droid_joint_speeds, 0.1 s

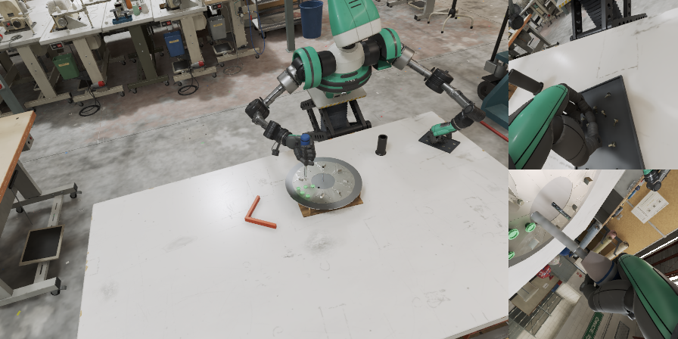R joints 14 58 16 102 109 -40 -141, 624 -408 199, 99 -9 -7, 8 98 -17, 0, tips 36 64 103, 20 36 70, 5 35 70, -9 31 66, -21 29 64. L joints 67 40 -45 72 93 -112 -108, 516 249 -2, 0 -1 -100, 71 70 -1, 0, tips 18 -40 105, 19 -53 107, 6 -45 63, -10 -43 56, -22 -42 51. Torso joints 150. Base. Camera 1561 -770 1064, -75 12 -66, 26 96 -13

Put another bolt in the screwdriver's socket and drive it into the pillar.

[0.00, 0.00, 0.00, 0.00, 0.00, 0.00, 0.00, 1.00, 0.000, 0.000, 0.000, 0.000, 0.000, 0.000, 0.000, 0.000, 0.000, 0.000, 0.000, 0.000, 0.000, 0.000, 0.000, 0.00, 0.00, 0.00, 0.00, 0.00, 0.00, 0.00, 1.00, 0.000, 0.000, 0.000, 0.000, 0.000, 0.000, 0.000, 0.000, 0.000, 0.000, 0.000, 0.000, 0.000, 0.000, 0.000, 0.000, 0.000, 0.000, 0.00]
